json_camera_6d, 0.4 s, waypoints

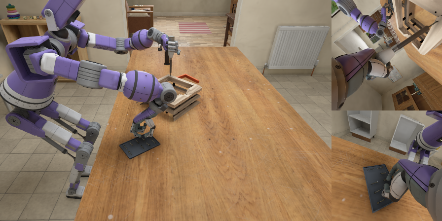R -97 117 923, 2 95 32, -99 -1 11, 3, tips 17 34 106, 18 61 108, 6 43 74, -10 40 66. L 90 -325 1140, 95 22 -21, 30 -56 77, 0, tips 36 -65 102, 20 -37 69, 6 -36 68, -9 -32 64. Base. Camera 638, 1 -83 -56
{"right": {"position": [-0.097, 0.117, 0.923], "rotation": [-0.108, 0.319, -0.942, -0.994, -0.014, 0.110], "gripper": 0.003, "thumb": [0.017, 0.034, 0.106], "index": [0.018, 0.061, 0.108], "middle": [0.006, 0.043, 0.074], "ring": [-0.010, 0.040, 0.066]}, "left": {"position": [0.090, -0.325, 1.140], "rotation": [-0.050, 0.799, 0.600, 0.301, -0.560, 0.772], "gripper": 0.000, "thumb": [0.036, -0.065, 0.102], "index": [0.020, -0.037, 0.069], "middle": [0.006, -0.036, 0.068], "ring": [-0.009, -0.032, 0.064]}, "base": [0.000, 0.000, 0.000]}

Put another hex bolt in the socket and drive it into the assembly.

{"right": {"position": [-0.097, 0.117, 0.923], "rotation": [-0.108, 0.316, -0.943, -0.994, -0.014, 0.109], "gripper": 0.003, "thumb": [0.017, 0.034, 0.106], "index": [0.018, 0.060, 0.107], "middle": [0.006, 0.044, 0.073], "ring": [-0.010, 0.041, 0.066]}, "left": {"position": [0.090, -0.323, 1.141], "rotation": [-0.051, 0.799, 0.600, 0.310, -0.558, 0.770], "gripper": 0.000, "thumb": [0.034, -0.071, 0.098], "index": [0.021, -0.044, 0.056], "middle": [0.005, -0.046, 0.057], "ring": [-0.010, -0.043, 0.051]}, "base": [0.000, 0.000, 0.000]}
